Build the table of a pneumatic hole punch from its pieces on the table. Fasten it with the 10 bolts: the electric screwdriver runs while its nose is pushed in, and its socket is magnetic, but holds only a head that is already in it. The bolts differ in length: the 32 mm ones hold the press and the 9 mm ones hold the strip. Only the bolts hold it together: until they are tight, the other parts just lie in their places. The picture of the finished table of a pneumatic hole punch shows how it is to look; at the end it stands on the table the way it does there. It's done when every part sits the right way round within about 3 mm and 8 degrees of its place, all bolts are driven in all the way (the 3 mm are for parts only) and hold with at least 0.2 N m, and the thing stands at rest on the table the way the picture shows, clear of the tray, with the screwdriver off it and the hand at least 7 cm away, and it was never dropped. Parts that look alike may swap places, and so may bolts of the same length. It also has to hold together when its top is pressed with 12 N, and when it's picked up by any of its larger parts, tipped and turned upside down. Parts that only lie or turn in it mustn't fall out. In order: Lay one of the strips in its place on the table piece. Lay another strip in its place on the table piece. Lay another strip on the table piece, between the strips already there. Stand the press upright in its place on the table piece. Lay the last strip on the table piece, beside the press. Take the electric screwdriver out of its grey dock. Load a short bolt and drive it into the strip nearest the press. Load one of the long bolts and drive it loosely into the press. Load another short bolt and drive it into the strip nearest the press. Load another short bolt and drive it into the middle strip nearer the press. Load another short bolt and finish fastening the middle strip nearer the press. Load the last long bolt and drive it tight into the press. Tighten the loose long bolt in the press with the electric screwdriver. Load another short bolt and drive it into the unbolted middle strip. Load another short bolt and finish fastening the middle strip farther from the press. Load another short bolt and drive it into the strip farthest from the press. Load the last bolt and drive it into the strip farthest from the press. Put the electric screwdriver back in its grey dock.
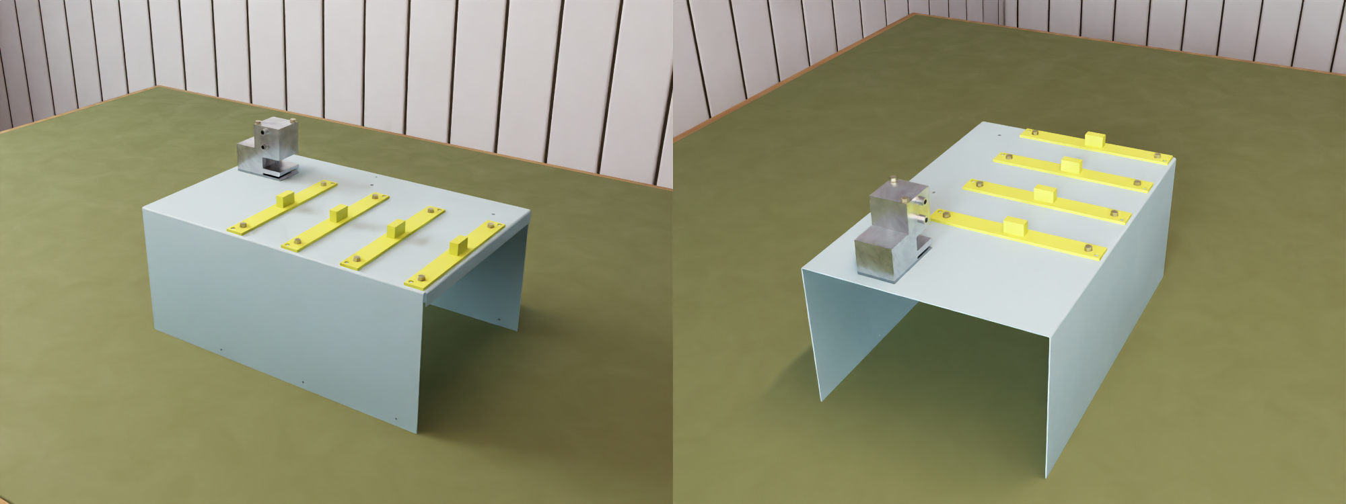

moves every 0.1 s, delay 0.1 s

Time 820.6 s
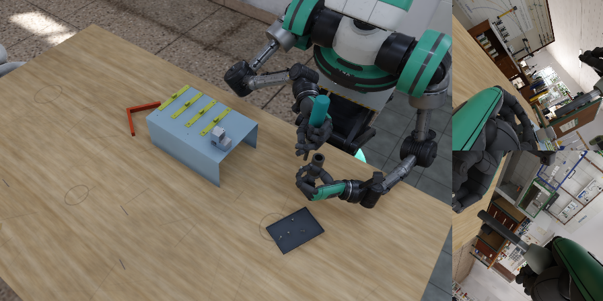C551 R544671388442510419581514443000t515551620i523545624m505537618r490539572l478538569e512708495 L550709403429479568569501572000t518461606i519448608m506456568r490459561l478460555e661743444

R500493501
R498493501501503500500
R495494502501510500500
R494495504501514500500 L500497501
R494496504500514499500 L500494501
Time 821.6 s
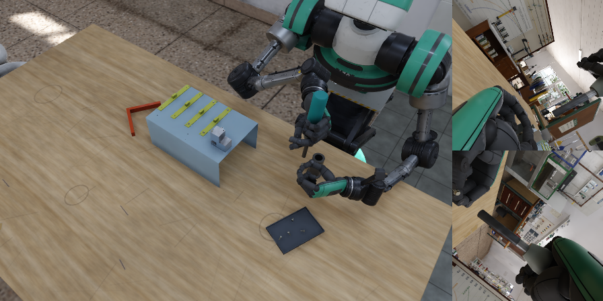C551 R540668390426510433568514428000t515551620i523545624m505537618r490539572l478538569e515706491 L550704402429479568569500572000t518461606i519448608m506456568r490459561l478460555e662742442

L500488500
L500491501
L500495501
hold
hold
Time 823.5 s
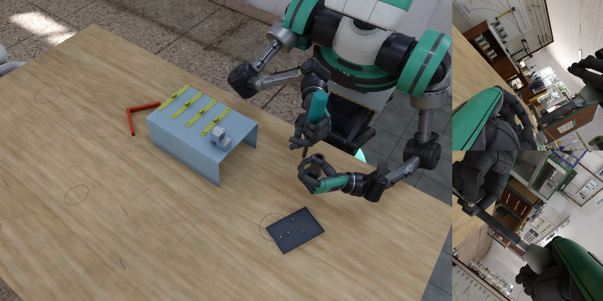C551 R540668390426510433568514428000t515551620i523545624m505537618r490539572l478538569e515706491 L550699402429479568569500572000t518461606i520448608m506456568r490459560l478460554e662741439

hold
hold
hold
hold
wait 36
R500499501499497499500
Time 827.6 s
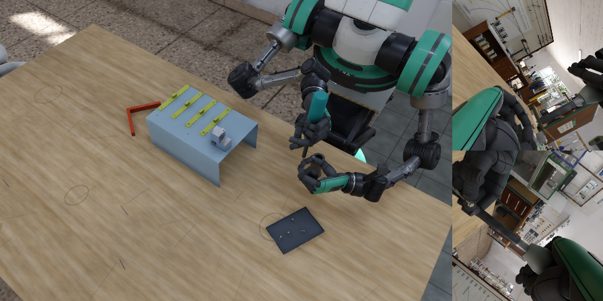C551 R540668390426510433568514428000t515551620i523545624m505537618r490539572l478538569e515706491 L550699402429479568569500572000t518461606i519448608m506456567r490459560l478460554e662741439

R500500501497492497500
R500502502496488496500
R501502502496486495500
R501503502496486495500
R502505501496486495500
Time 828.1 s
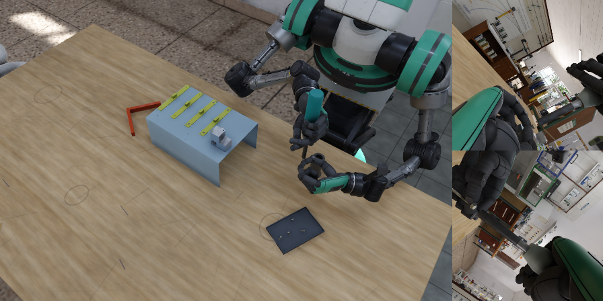C551 R541669390438509423578507438000t515551620i523545624m505537618r490539572l478538569e512709496 L550699402429479568569500572000t518461606i519448608m506456567r490459560l478460554e662741439

R501504501497489496500
hold
hold
R501500500
hold
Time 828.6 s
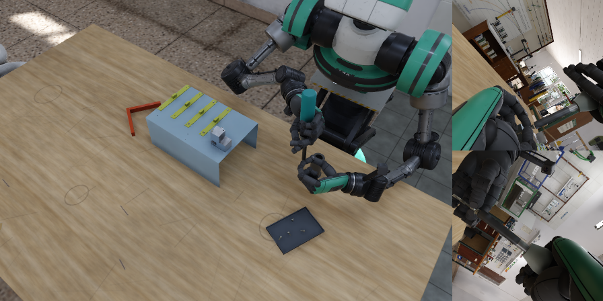C551 R542671390450508414587501450000t515551620i523545624m505537618r490539572l478538569e509711502 L550699402429479568569500572000t518461606i519448608m506456567r490459560l478460554e662741439

R501500500 L500499501
R501500500501498500500
R502500499500495500500i491476484
R500500500500499500500
R498501501501506499500
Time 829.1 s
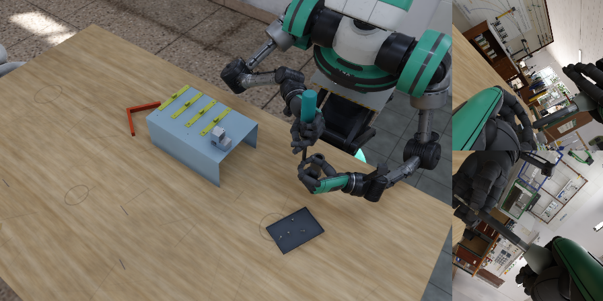C551 R543671389453508412588501453000t515551620i523545624m505537618r490539572l478538569e509711503 L550699402429479568569500572000t518461606i519448608m506456567r490459560l478460554e662741439

R499501501502507499500
R501501500501501500500
R502500500500497500500
hold
hold
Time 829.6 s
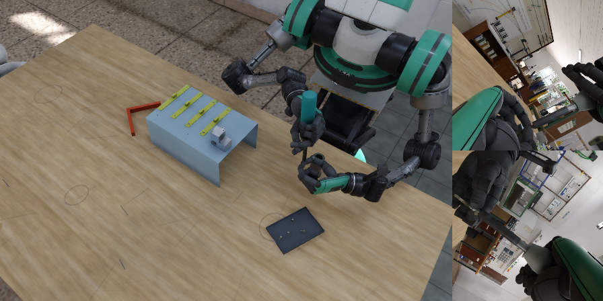C551 R542672389450509414586501450000t515551620i523545624m505537618r490539572l478538569e509711502 L550700402429479568569500572000t518461606i519448608m506456567r490459560l478460554e662741439

hold
hold
L500498500
hold
R500499501
R500498501
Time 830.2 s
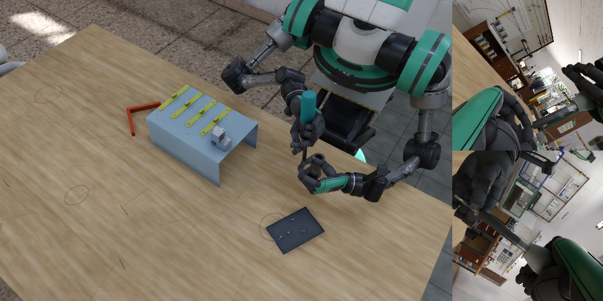C551 R542672389450509414587501450000t515551620i523545624m505537618r490539572l478538569e509711502 L550700402429479568569500572000t518461606i519448608m506456567r490459560l478460554e662741439

hold
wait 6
R500498501
hold
hold
hold
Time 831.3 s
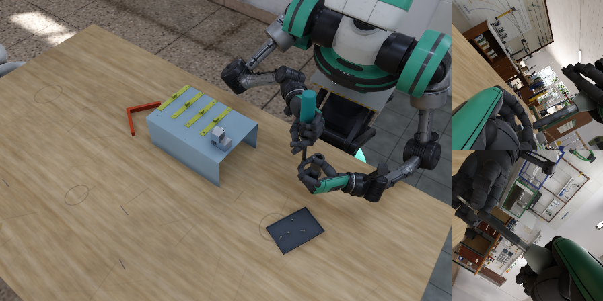C551 R542671389450509414587501450000t515551620i523545624m505537618r490539572l478538569e509711502 L550699402429479568569501572000t518461606i519448608m506456567r490459560l478460554e662741439

R501498500500500500500
hold
Lt500497499
hold
hold
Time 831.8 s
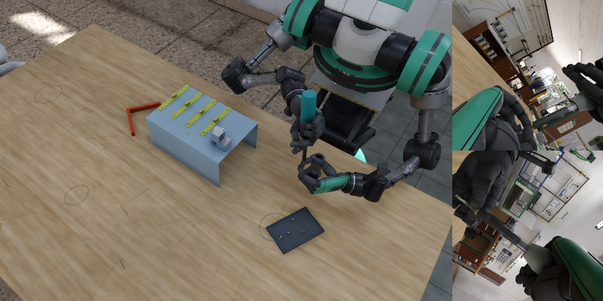C551 R542671389450509414587501450000t515551620i523545624m505537618r490539572l478538569e509711502 L550699402429479568569500572000t518461606i519448608m506456567r490459560l478460554e662741439

hold
hold
L500499501
hold
hold
R500499501 L501500500m500500501
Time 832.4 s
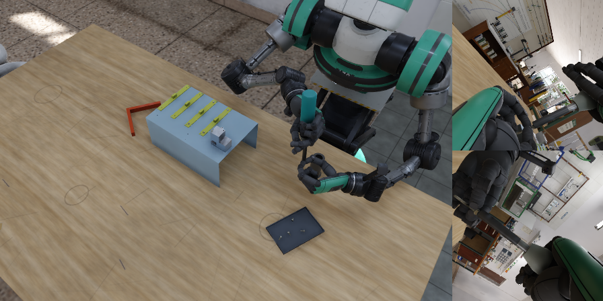C551 R542671389450509414587501450000t515551620i523545624m505537618r490539572l478538569e509711502 L550699402429479568569500572000t518461606i519448608m506456567r490459560l478460554e662741439

Ri491476485 L501501500t500498499r500500501l501500501
L501503500
L501505499
Ri490475484 L502508499
L502510500
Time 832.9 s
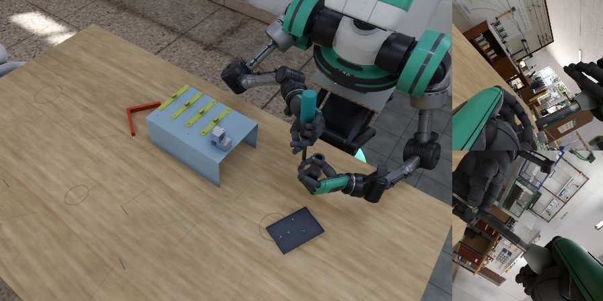C551 R542671389450509414587501450000t515551620i523546624m505537618r490539572l478538569e509711502 L550701402429479568569500572000t518461606i519448608m506456568r490459561l479460555e662741440

L502512501
L502513501
L501512501m500500501
L501509500
L501506500
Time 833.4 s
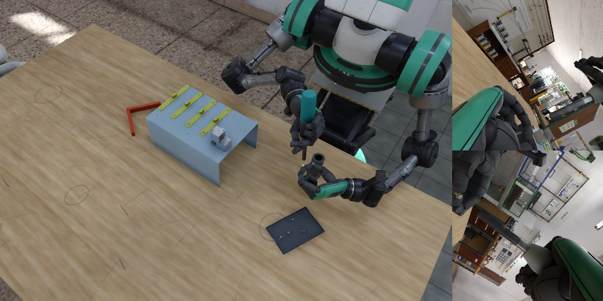C551 R542671389450509414587501450000t515551620i524546624m505537618r490539572l478538569e509711502 L551707402429479568569501572000t518461606i519448608m506456568r490459561l479460555e662743443

hold
hold
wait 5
R500498501
R500497501
R501496501
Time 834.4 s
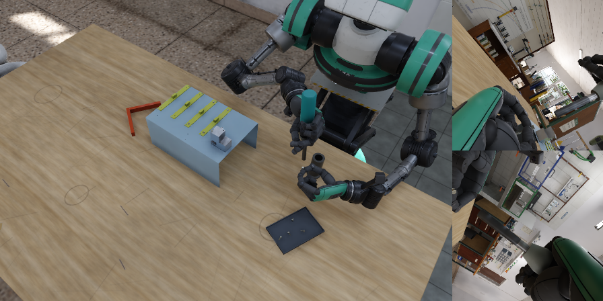C551 R542671389450509414587501450000t515551620i524545624m505537618r490539572l478538569e509711502 L551708402429479568569500572000t518461606i519448608m506456569r490459561l479460555e661743444

R502493500501501499500
R506487499501503498500
R510481497502507496500 L500498500
R515476496503511494500 L500494501
R518472495503513492500e515476466 L500491501
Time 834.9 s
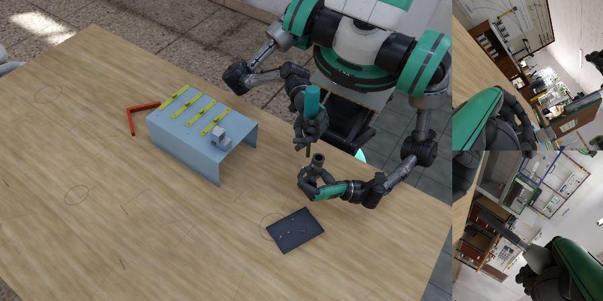C551 R544666389446511416584499446000t515551620i524545624m505537618r490539572l478538569e511709497 L551708402429479568569500572000t518461606i519448608m506456569r490459561l479460555e661743443

R520471495503514492500i490475484e510463468 L499488501
R517474496503513493500e507459474 L498487501
R513479497502510495500e507467481 L498487502i500501500
R508486499502506496500 L500488502
R505493500 L500488502
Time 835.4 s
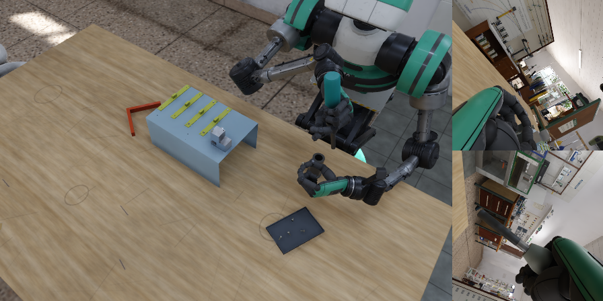C551 R551654386431521430570492429000t515551620i524545624m505537618r490539572l478538569e517693483 L550703402429479568569500572000t518461606i519448608m506456569r490459561l479460555e662742441

L500490501t501498499i500502499
hold
L500498500
hold
hold
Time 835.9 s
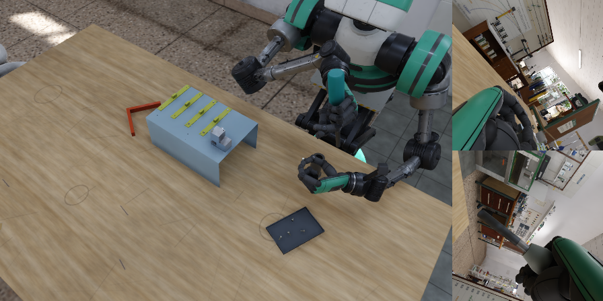C551 R552653386430522432568492428000t515551620i524545624m505537618r490539572l478538569e518691481 L550699403429479568569500572000t518461606i519448608m507456569r490459561l479460555e662742439

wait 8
Lt500498499
hold
hold
hold
hold
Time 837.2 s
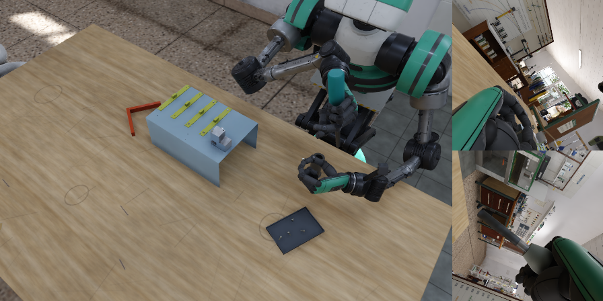C551 R552653386430522432568492428000t515551620i524545624m505537618r490539572l478538569e518692481 L550699402429479568569500572000t518461606i519448608m507456569r490459561l479460555e662742439

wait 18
R497500502501500501500e493494504
R493504503501500504500
R486510505503500508500e485497513
R480517507505500512500
R476522508505500513500
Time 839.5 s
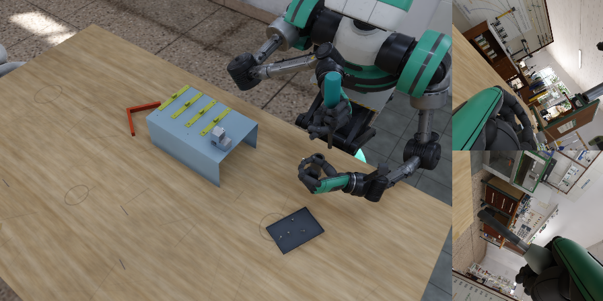C551 R548656387429518432569499427000t515551620i524545624m505537618r490539572l478538569e514690484 L550699402429479568569501572000t518461606i519448608m507456569r490459561l479460555e662741439

R479528507505500512500
R485525504504500509500
R493519502
R499511501
R500504501
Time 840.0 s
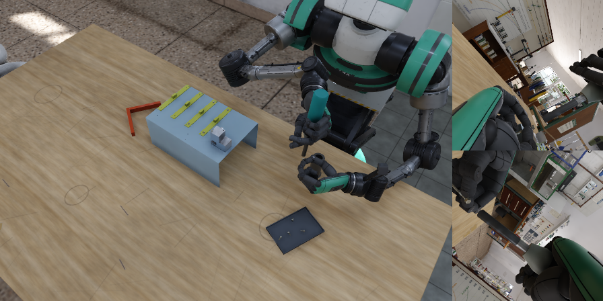C551 R540668390427510433568515428000t515551620i524545624m505537618r490539572l478538569e508694493 L550699402429479568569500572000t518461606i519448608m507456569r490459561l479460555e662741439

hold
hold
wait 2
Li500503498
Li501503498m500500499
Lt500497499r500500499l500500499
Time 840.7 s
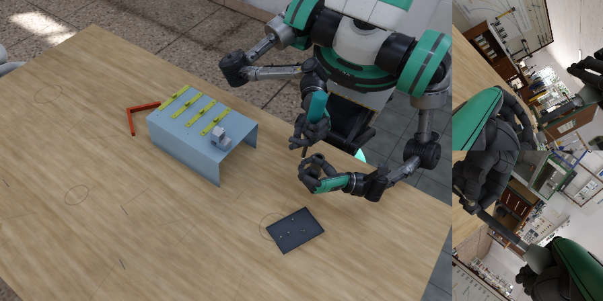C551 R540668390427510433568515428000t515551620i523545624m505537618r490539572l478538569e508695494 L550699402429479568569500572000t518461606i519448608m507456569r490459561l479460555e662741439

hold
Lm500500499
hold
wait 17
Lt501497498
hold
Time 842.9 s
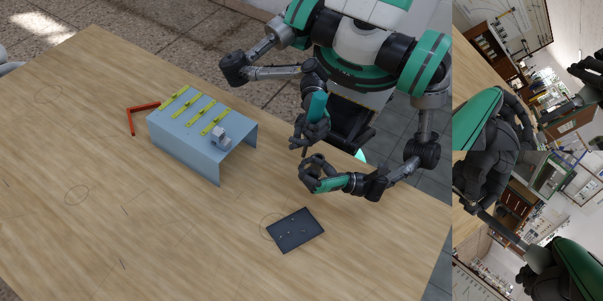C551 R540668390427510433568515428000t515551620i523545624m505537618r490539572l478538569e508695494 L550699402429479568569500572000t518460606i520448608m507456568r490459560l479460554e662741439

hold
hold
hold
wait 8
R502499501499496500500
R504499502496490500500
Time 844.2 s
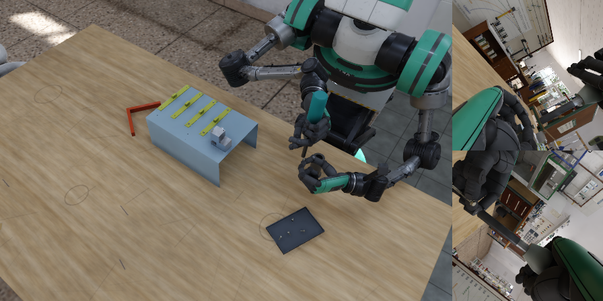C551 R540668390427510433568514428000t515551620i523545624m505537618r490539572l478538569e508695494 L550699402429479568569500572000t518461606i520448608m507456568r490459560l479460554e662741439

R506499503495486499500
R506499503495484499500
R505501502495483499500
R505503502494483499500
R503503502496487499500 L500499501
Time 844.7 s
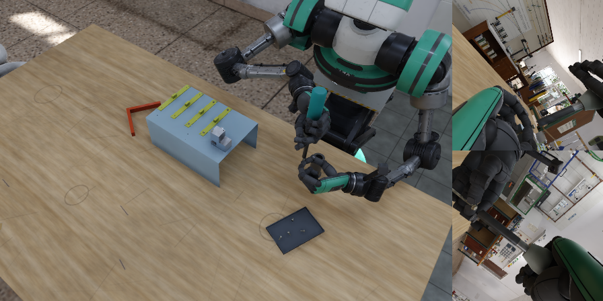C551 R544669390447503415584509447000t515551620i523545624m505537618r490539572l478538569e503699502 L550699402429479568569500572000t518461606i520448608m507456568r490459560l479460554e662741439

R501501501
hold
R501500500 L501499500
hold
R501500501
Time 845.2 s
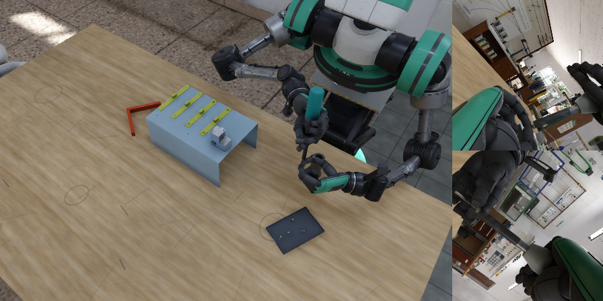C551 R545669390454500411589507454000t515551620i523545624m505537618r490539572l478538569e501699506 L550699403429479568569500572000t518461606i520448608m507456568r490459560l479460554e662741439

hold
R500499501
R500499500501497500500
R502499499500494500500
R502499499500496500500
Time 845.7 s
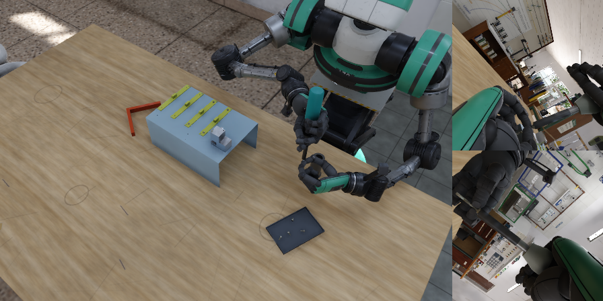C551 R545670390456501410590507457000t515551620i523545624m505537618r490539572l478538569e501699507 L550699402429479568569500572000t518461606i520448608m507456568r490459560l479460554e662741439

R500499500501503500500
R499499502501509499500
R498500504501513498500
R499500503500507499500
R501499501500496500500
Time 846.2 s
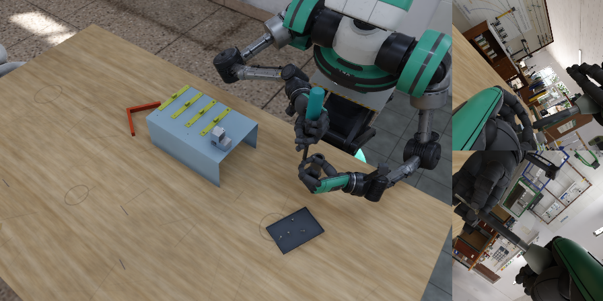C551 R544670391448502415585506448000t515551620i523545624m505537618r490539572l478538569e502701505 L550699402429479568569500572000t518461606i520448608m507456568r490459560l479460554e662741439

R503499499500488501500
R504499498500486502500
R503500498500493501500
R499500500500504499500
R498500501500508499500
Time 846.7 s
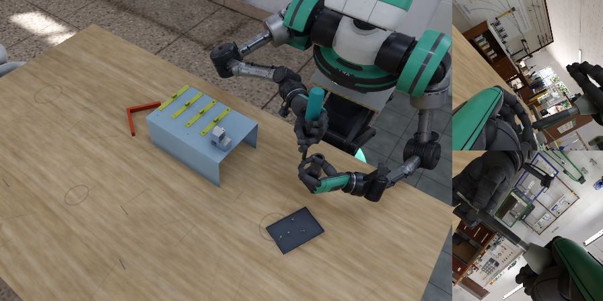C551 R546670390460500408591507460000t515551620i523545624m505537618r490539572l478538569e500697508 L550699402429479568569500572000t518461606i520448608m507456568r490459560l479460554e662741439

R499499501500505499500
hold
hold
R500499500
hold
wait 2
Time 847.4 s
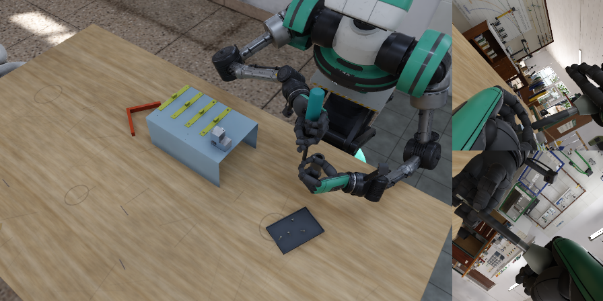C551 R545670390454501411589507454000t515551620i523545624m505537618r490539572l478538569e501700506 L550699402429479568569500572000t518461606i520448608m507456568r490459560l479460554e662741439

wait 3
Li500502499
L500500500
hold
L500501500m500500501
L500502500l500500501
L500503500t500498499r500500501
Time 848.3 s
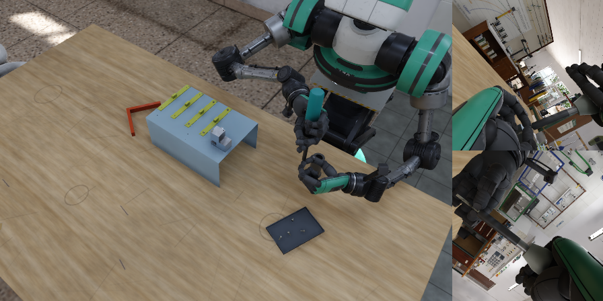C551 R545670390454501411589507454000t515551620i523545624m505537618r490539572l478538569e501700506 L550699402429479568569501572000t518461606i519448608m507456568r490459560l479460554e662741439

L500506500
L500508500
L500510500
L501511500501500500500
L501512500
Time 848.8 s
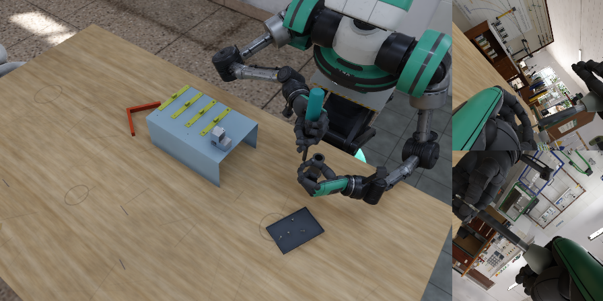C551 R545670390454500411589506454000t515551620i523545624m505537618r490539572l478538569e501700506 L550703402429479568569501572000t518461606i519448608m507456568r490459561l479460555e661742441

L501511499e502502502
L500508499
L500506499m500500501
L500503500
hold
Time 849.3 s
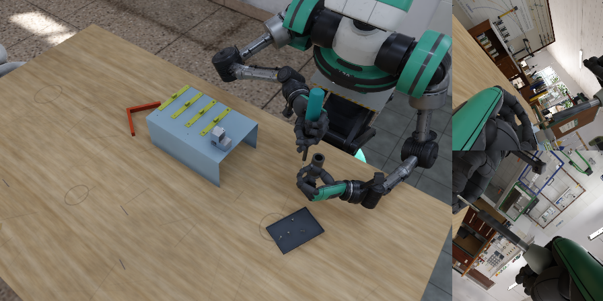C551 R545670390454500411589506454000t515551620i523545624m505537618r490539572l478538569e501701506 L550708401429478567569500572000t518460606i519449608m507456569r490459561l479460555e661743442

hold
hold
hold
hold
hold
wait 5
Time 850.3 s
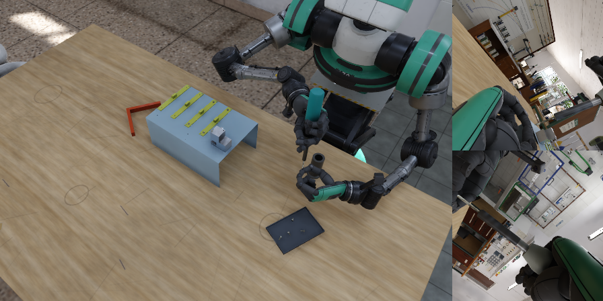C551 R545670390454500411589506454000t515551620i523545624m505537618r490539572l478538569e501701506 L550708401429478567569500572000t518460606i519449608m507456569r490459561l479460555e661743442

hold
hold
hold
hold
hold
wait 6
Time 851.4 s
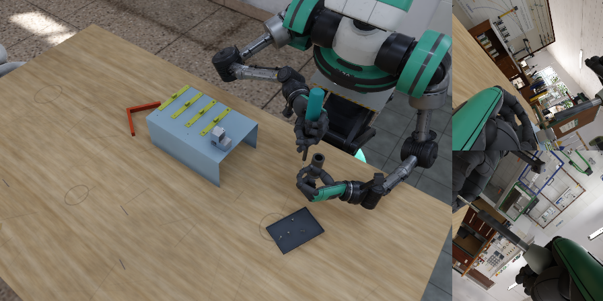C551 R545670390454500411589506454000t515551620i523545624m505537618r490539572l478538569e501701506 L550708401429478567569500572000t518460606i519449608m507456569r490459561l479460555e661743442

hold
hold
hold
hold
hold
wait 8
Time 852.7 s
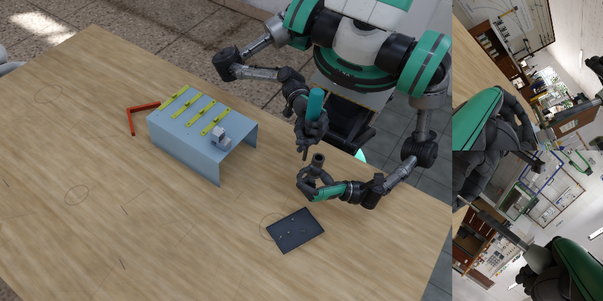C551 R545670390454500411589506454000t515551620i523545624m505537618r490539572l478538569e501701506 L550708401429478567569500572000t518460606i519449608m507456569r490459561l479460555e661743442

hold
L500501500t500501500i500499500m500500502r500500502l500500501
Lt499503500i499495500m500501503r500501503l500501503
L501501500t500506500i499492500m500500505r500502503l500501504
L501501500m500500502r500500502
Lm500499502r500500502
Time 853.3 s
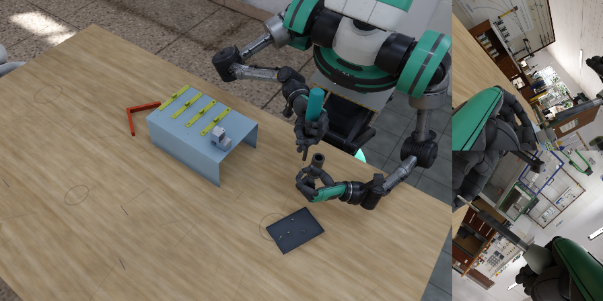C551 R545670390454500411589506454000t515551620i523545624m505537618r490539572l478538569e501701506 L550709401429478567569500572000t517463606i519444608m507457572r490460564l479461558e661743443

L501501499
L504502497
R498499502502500500500 L508504494
R492498504504500500500 L512505489
R483498508506500501500 L512505487498500498500
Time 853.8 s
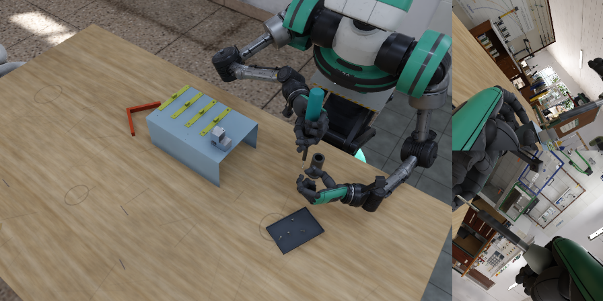C551 R545670390454501411589507454000t515551620i523545624m505537618r490539572l478538569e501700506 L552710400429478567569500572002t518466606i518441608m507456574r491460566l479461560e661743443

R472498512509500502500 L507504489495500495500
R463498516512500502500 L500506490490500490500
R456496520514500502500 L496510487485501485500
R453496522515500502500 L496512484481501480500
R452496522516500503500 L497514482479501478500
